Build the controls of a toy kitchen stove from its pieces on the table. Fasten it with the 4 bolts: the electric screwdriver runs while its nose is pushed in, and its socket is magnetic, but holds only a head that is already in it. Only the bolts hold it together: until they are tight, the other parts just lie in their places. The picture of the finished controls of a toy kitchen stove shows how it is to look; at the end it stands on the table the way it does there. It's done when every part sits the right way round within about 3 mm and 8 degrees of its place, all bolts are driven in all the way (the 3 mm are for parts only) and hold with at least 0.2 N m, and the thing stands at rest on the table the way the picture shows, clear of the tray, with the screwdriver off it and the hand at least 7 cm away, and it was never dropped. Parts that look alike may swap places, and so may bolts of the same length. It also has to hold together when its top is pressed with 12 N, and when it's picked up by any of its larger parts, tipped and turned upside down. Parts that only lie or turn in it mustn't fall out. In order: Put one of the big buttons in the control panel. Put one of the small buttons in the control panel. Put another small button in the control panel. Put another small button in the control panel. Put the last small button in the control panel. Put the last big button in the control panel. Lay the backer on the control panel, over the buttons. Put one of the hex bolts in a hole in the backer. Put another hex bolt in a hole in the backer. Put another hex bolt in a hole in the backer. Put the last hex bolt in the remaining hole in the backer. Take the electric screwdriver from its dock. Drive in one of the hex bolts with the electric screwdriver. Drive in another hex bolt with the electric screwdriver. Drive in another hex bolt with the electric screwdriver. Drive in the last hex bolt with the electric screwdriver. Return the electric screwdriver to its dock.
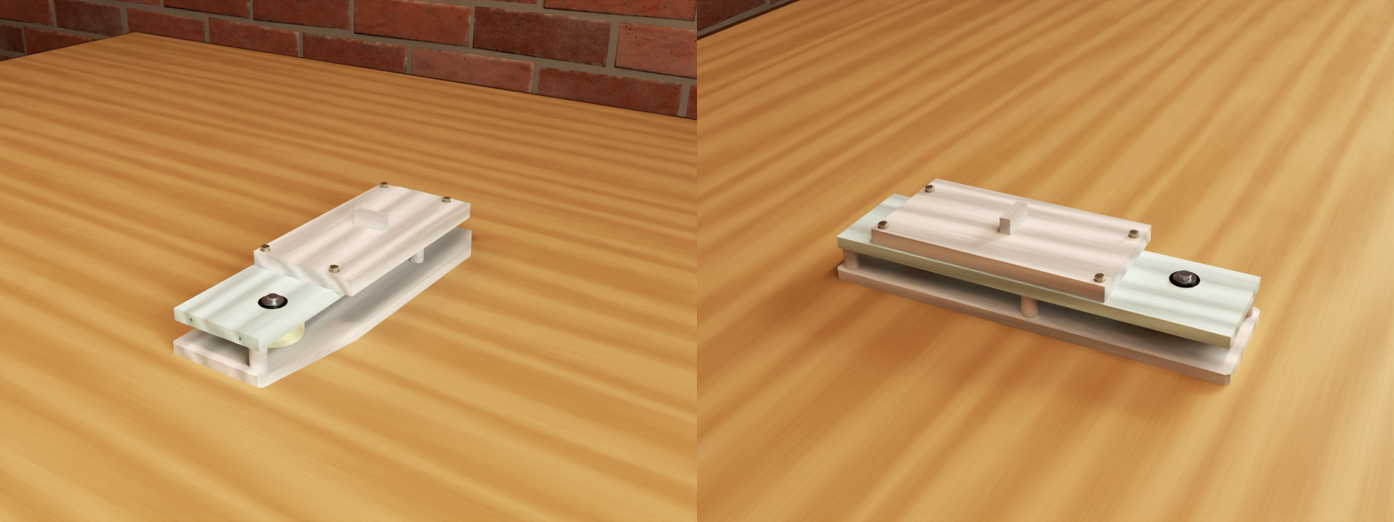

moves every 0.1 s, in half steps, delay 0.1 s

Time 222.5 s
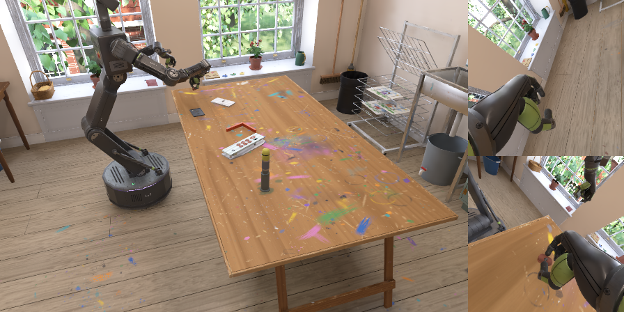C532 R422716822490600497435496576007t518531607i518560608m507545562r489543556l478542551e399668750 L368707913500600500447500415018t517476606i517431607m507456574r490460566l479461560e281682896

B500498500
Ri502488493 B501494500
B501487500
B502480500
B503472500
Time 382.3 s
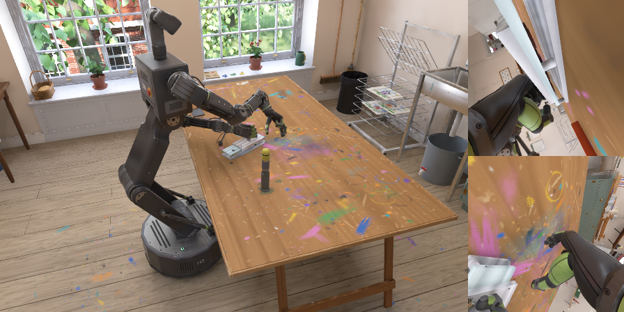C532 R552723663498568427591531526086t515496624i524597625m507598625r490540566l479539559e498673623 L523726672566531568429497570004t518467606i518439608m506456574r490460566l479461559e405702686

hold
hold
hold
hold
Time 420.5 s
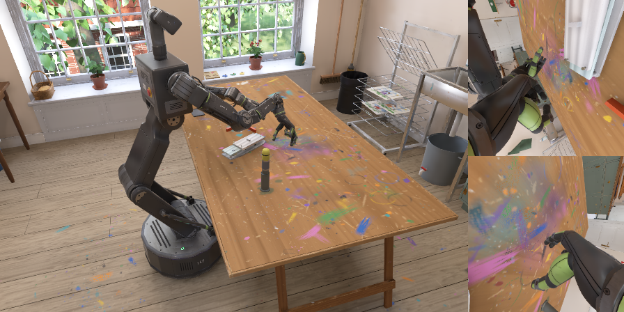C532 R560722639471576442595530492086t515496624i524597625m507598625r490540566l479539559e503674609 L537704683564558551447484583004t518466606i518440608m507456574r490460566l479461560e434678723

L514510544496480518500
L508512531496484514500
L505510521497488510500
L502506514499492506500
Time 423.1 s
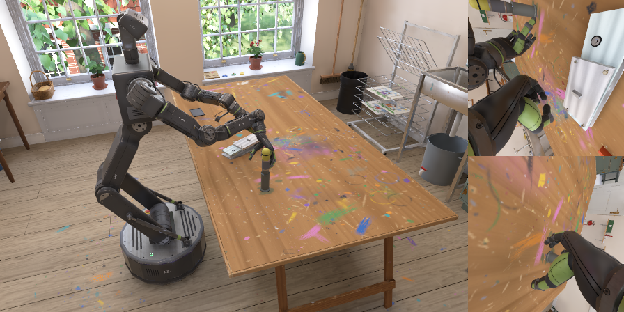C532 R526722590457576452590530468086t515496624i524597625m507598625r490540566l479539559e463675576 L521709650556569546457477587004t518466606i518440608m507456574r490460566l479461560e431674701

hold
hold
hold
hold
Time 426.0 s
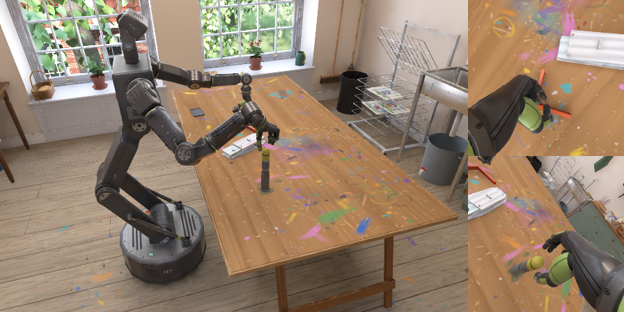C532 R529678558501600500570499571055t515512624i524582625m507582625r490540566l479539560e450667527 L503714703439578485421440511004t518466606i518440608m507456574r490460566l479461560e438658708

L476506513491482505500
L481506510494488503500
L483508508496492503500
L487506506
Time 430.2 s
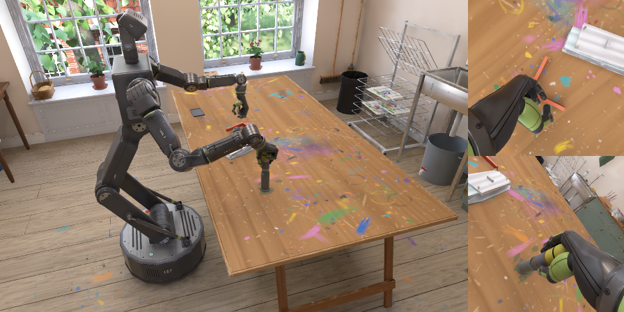C532 R529701558500600500570500571026t516528623i524568625m506570625r490541558l479540552e443675529 L497717707439573469423437503004t518466606i518440608m507456574r490460566l479461560e433663713

Rr499501499l500501499
hold
Rr499501499
Rr500501499
hold
Rt501525491
hold
Rr500501500
hold
hold
hold
hold
hold
hold
hold
Ri498487496
hold
hold
hold
Rt502525491
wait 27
Rm500486496
R498490500
R498480500
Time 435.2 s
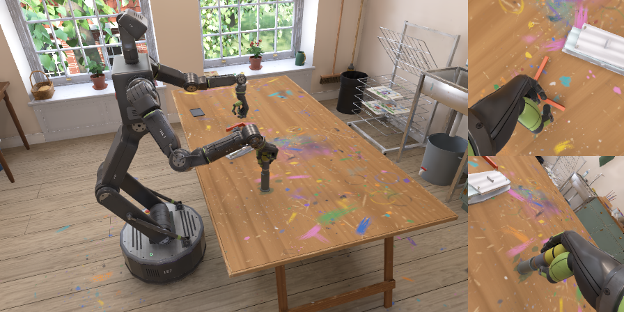C532 R529701558500600500570500571026t516528623i524568625m507570625r490543556l478542551e443675529 L497717707439573469423437503004t518466606i518440608m507456574r490460566l479461560e433663713

R498466502
R498448502m499486495
R496430501
R496418501
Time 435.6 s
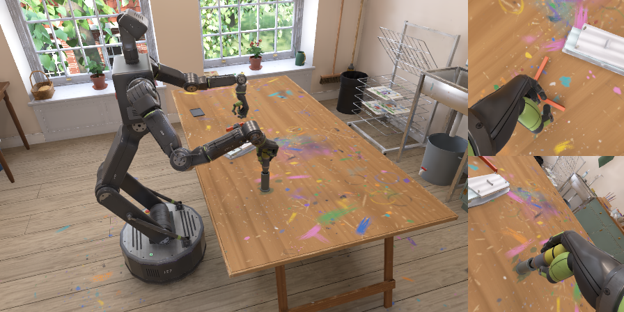C532 R529695558500600500570500571026t516528623i524568625m507570625r490543556l478542551e445673528 L497717707439573469423436503004t518466606i518440608m507456574r490460566l479461560e433663713

R496408501
R497402506
R491412525500496500500
R479430550500490500500
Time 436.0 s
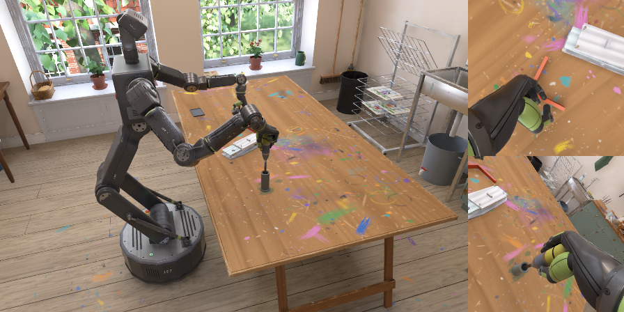C532 R529677558500600500570500571026t516528623i524568625m507570625r490543556l478542551e450666527 L497717707439573469423436503004t518466606i518440608m507456574r490460566l479461560e433663713

R472454573500488500500
R468470589500488500500
R467482595500488502500
R465490596500488502500
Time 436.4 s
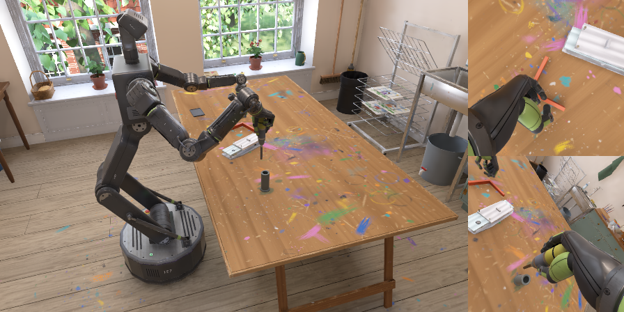C532 R524667572500600500565500576026t516528623i524568625m507570625r490543556l478542551e455664531 L497717707439573469423436503004t518466606i518440608m507456574r490460566l479461560e433663713

R463496594500488500500
R463502594502488500500
R465504594502490500500e513520552
R465510596500490500500
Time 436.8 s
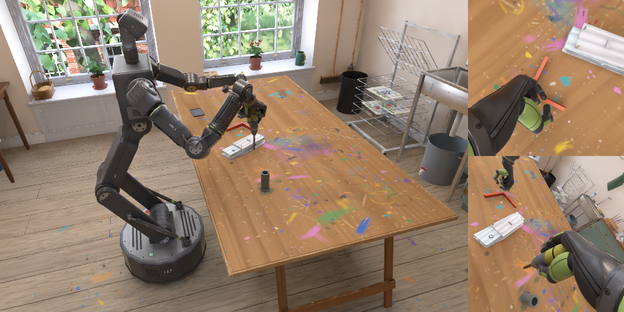C532 R517667592499600500558500582026t516528623i524568625m507570625r490543556l478542551e459667539 L497717707439573469423437503004t518466606i518440608m507456574r490460566l479461560e433663713

R467514595500488500500
R468520593500488500500
R468524591502490500500
R468530589502490500500
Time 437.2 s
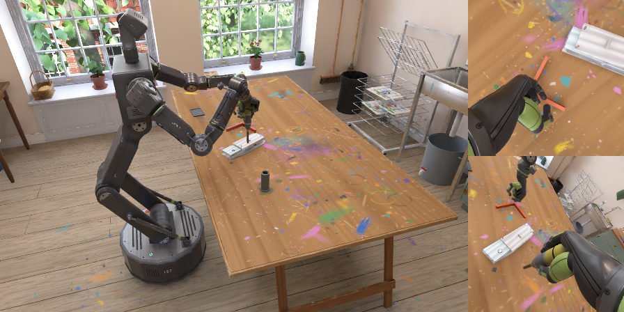C532 R510671613499600499551501586026t516528623i524568625m507570625r490543556l478542551e461671550 L497717707439573469423437503004t518466606i518440608m507456574r490460566l479461560e433663713

R469536581500490500500
R473540571500490500500i498487496
R479538552500492498500
R486534532502494498500m499485494
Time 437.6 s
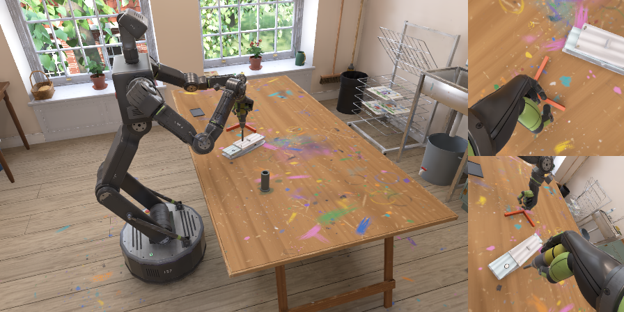C532 R504679630499600499544501590026t516528623i524568625m507570625r490543556l478542551e461675560 L497717707439573469423437503004t518466606i518440608m507456574r490460566l479461560e433663713

R492528515
R496522503
R498508500500500500500
R498500498
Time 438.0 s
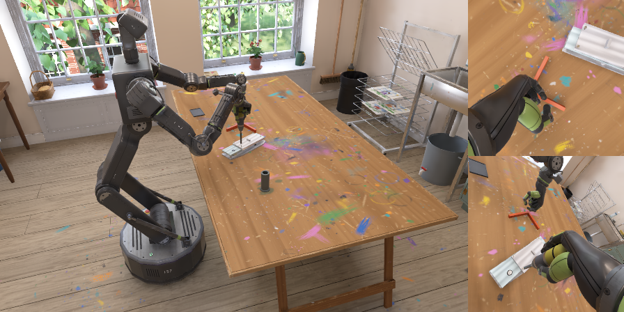C532 R503686635499600500542500591025t516528623i524568625m506570625r490543556l478542551e458678561 L497717707439573469423437503004t518466606i518440608m507456574r490460566l479461560e433663713

hold
hold
hold
R498496500
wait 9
R498496500m500486495
R498500502
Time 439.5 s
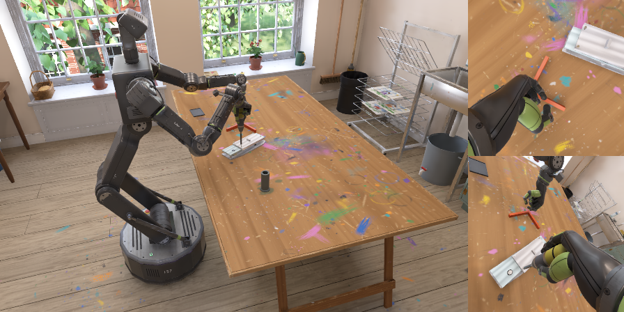C532 R503687635499600500542500591025t516528623i524568625m506570625r490543556l478542551e458678561 L497717707439573469423437503004t518466606i518440608m507456574r490460566l479461560e433663713

R498506502
R498506502
R498502500
R498500500
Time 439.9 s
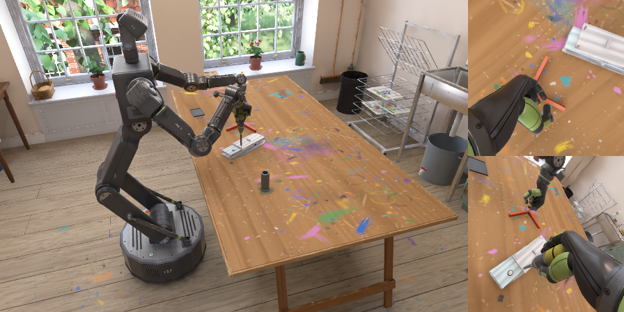C532 R503688636499600500542500591025t516528623i524568625m506570625r490543556l478542551e457679561 L497717707439573469423437503004t518466606i518440608m507456574r490460566l479461560e433663713

hold
R498498500
R498498500
hold
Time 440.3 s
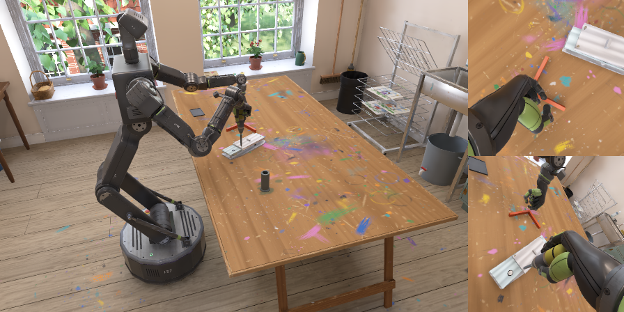C532 R503689636499600500542500591025t516528623i524568625m506570625r490543556l478542551e457679561 L497717707439573469423437503004t518466606i518440608m507456574r490460566l479461560e433663713

R498498498
hold
R498498498
R498498500
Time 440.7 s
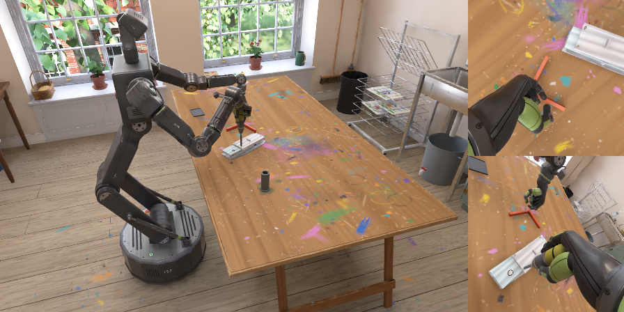C532 R503689635499600500542500591025t516528623i524568625m506570625r490543556l478542551e457679561 L497717707439573469423437503004t518466606i518440608m507456574r490460566l479461560e433663713

hold
hold
hold
Re509490489
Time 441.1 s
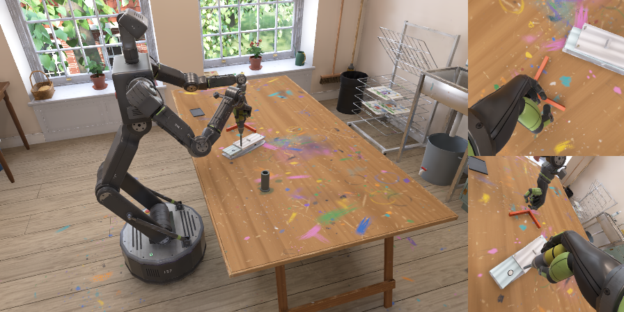C532 R503690636499600500542501591025t516528623i524568625m506570625r490543556l478542551e457680561 L497717707439573469423437503004t518466606i518440608m507456574r490460566l479461560e433663713

hold
hold
hold
hold
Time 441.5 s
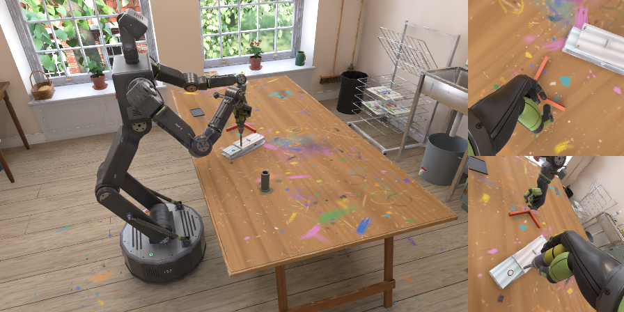C532 R503690636499600500542501591025t516528623i524568625m506570625r490543556l478542551e458678560 L497717707439573469423437503004t518466606i518440608m507456574r490460566l479461560e433663713

hold
hold
hold
hold
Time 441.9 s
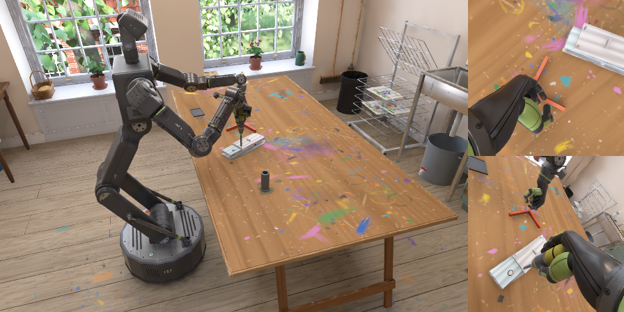C532 R503690636499600500542500591025t516528623i524568625m506570625r490543556l478542551e458678560 L497717707439573469423437503004t518466606i518440608m507456574r490460566l479461560e433663713

hold
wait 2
R496498499
R496504499
R498510500
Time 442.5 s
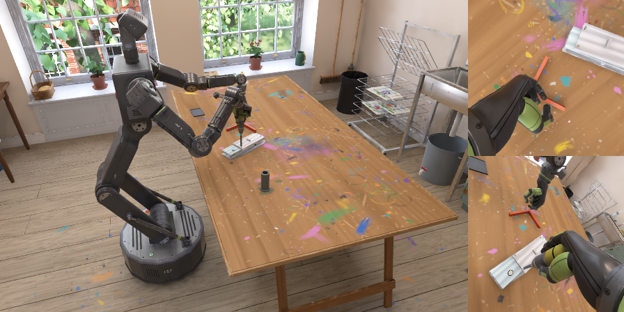C532 R503690636499600500542500591025t516528623i524568625m506570625r490543556l478542551e458679560 L497717707439573469423437503004t518466606i518440608m507456574r490460566l479461560e433663713

R498514498
hold
hold
R498510498
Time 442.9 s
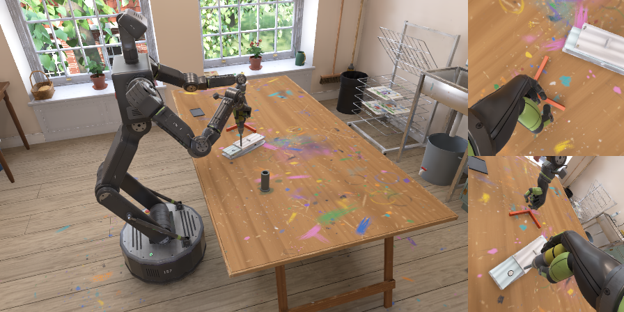C532 R503691636499600500542500591025t516528623i524568625m506570625r490543556l478542551e457679559 L497717707439573469423437503004t518466606i518440608m507456574r490460566l479461560e433663713

hold
R498510498
R498510498
hold
